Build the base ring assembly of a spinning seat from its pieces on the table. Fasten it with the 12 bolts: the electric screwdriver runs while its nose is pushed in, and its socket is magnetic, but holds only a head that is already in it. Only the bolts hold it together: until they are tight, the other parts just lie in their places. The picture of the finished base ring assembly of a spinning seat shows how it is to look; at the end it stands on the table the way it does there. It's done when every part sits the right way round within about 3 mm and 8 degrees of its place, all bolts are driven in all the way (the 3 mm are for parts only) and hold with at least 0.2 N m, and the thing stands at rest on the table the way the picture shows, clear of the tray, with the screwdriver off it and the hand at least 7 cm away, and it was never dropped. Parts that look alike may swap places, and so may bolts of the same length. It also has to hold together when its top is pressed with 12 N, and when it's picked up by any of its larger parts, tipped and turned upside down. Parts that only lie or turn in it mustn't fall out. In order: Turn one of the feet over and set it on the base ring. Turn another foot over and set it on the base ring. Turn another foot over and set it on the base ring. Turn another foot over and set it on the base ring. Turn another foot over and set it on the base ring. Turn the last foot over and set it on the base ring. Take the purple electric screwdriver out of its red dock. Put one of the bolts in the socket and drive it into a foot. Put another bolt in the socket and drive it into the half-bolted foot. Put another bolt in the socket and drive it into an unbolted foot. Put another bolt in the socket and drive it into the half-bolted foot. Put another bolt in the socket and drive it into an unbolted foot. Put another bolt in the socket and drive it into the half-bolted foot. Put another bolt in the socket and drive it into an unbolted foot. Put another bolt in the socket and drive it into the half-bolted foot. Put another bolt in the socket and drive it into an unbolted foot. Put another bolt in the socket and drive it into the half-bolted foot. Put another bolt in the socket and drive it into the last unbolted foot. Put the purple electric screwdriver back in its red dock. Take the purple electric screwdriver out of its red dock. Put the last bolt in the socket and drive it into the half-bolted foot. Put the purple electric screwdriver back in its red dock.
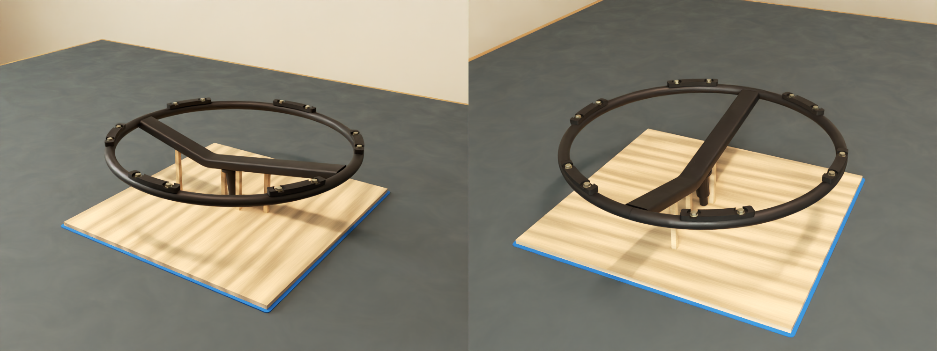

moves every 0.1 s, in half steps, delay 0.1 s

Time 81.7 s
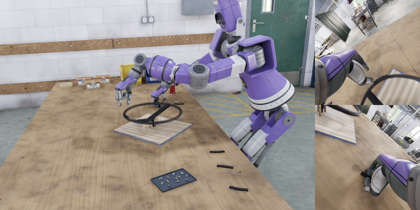C519 R492663717500600500407500462001t517535606i519557608m507544566r490541559e566613782 L453620612501600495588502547012t515472625i515434626m506456574r490459565e543586598

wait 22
Ri501496498
hold
hold
hold
hold
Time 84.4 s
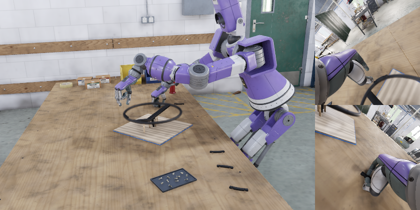C519 R492663717500600500407500462001t518535606i519556608m507544566r490541559e566613782 L453620612501600495588502547012t515472625i515434626m506456574r490459565e543586598

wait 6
Rt500503500
hold
hold
R500498500 L502498501503500500500t500503500i500497500
R500490500 L507494504511502502500
R501480498 L516488509526504504500
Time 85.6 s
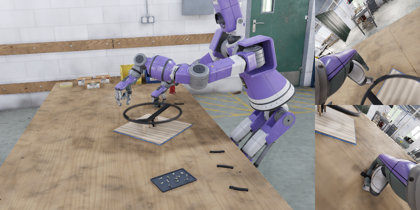C519 R492663717500600500407500462001t518535607i519556608m507544566r490541559e566613782 L453620613501600497588501547014t515474625i515433626m506456574r490459565e544586597

R501470498 L525482514543504506500
R500454500t500503498 L534478519557506508500
R499432502498500499500i500498499 L538474523564506509500
R500414494495502496500 L539472526567506508500
R497412479485504492500 L539472526567504508500
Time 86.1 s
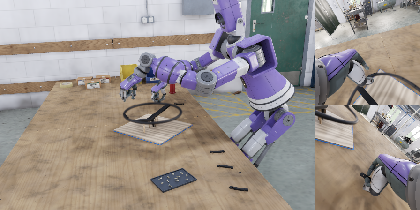C519 R493651717500600500407500462001t518534607i519556607m507544566r490541559e563608783 L460614619495592539591488540016t515475625i515431626m506456574r490459566e553595585

R490416460474508488500t501504498 L540472524567500508500e550546464
R482424442462514480500 L540472524568498507500
R477436432453516475500 L540474527568498507500
R477442429449516474500 L542476531570496505500
R479444431449516474500 L542476534568496504500
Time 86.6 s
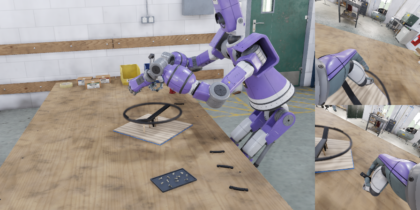C519 R489631703514594469404505471001t518534607i519556607m507544566r490541559e554610776 L470605628489554584592474529016t515475625i515431626m506456574r490459566e566609579

R478444428447518475500 L543474535570494503500
R477446426447518475500 L536478537562494502500
R477446426449518474500 L527484545550496501500
R475446425447518472500 L516490551534498501500
R478450425447518475500 L504494544
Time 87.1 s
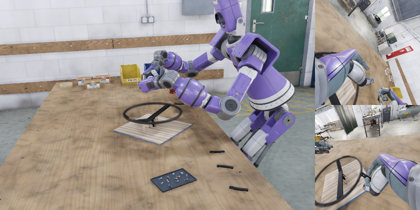C519 R484615682525565428403517482001t518534607i519556607m507544566r490541559e547616762 L479598638484505599592464517016t515475625i515431626m506456574r490459566e576623584

R479452423449518476500t500504498 L499498528506500500500
R478452422447518475500 L498500514
R477450424449518474500
R480452426452518476500 L500500500
R486456437461514481500
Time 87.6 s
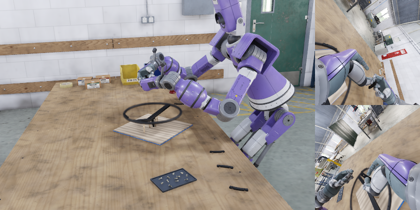C519 R478601661522520405407532485001t518534607i519556607m507544566r490541559e544623746 L479597644484500599592463515016t515475625i515431626m506456574r490459566e575624586

R491468455472510486500
R497480473481506491500
R499492489e501504496
hold
hold
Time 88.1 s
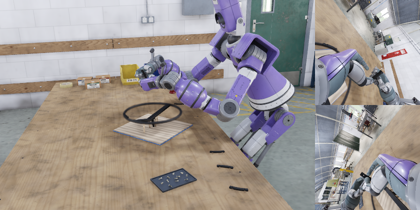C519 R477594652517500401409537484001t518534607i519556607m507544566r490541559e544625740 L479597644484500599592463515016t515475625i515431626m506456574r490459566e575625586

hold
hold
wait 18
Rt500504497i500498500
hold
hold
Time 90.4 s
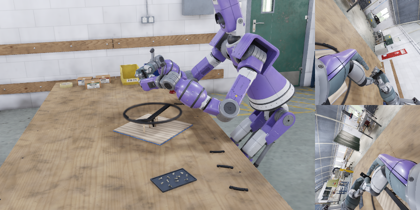C519 R477594653517500401409537484000t517535606i519556608m507544566r490541559e544625740 L479597644484500599592463515016t515475625i515431626m506456574r490459566e575624586

Rt501504498
hold
hold
Ri501497498 L500502503502500501500
L498504511506500505500
